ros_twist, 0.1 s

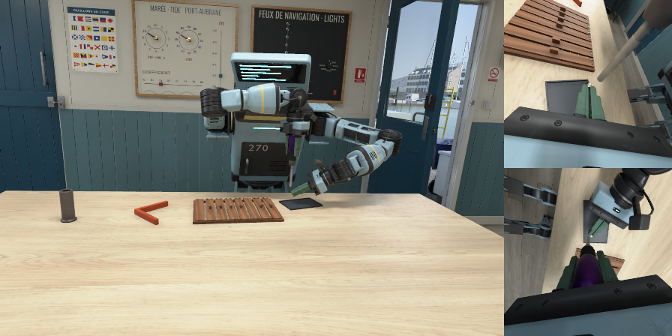R 411 46 969, 0 0 -100, 85 53 0, 34. L 421 65 808, -20 -83 -52, -97 12 19, 2. Base. Camera 1620 -242 1194, -97 11 -23, 10 99 4

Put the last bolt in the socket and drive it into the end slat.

right_twist: {linear: {x: -0.001, y: 0.005, z: -0.012}, angular: {x: 0.00, y: 0.00, z: 0.00}}
right_gripper: {position: 0.000}
left_twist: {linear: {x: -0.005, y: -0.012, z: 0.003}, angular: {x: 0.00, y: 0.00, z: 0.00}}
left_gripper: {position: 0.000}
cmd_vel: {linear: {x: 0.000, y: 0.000}, angular: {z: 0.00}}
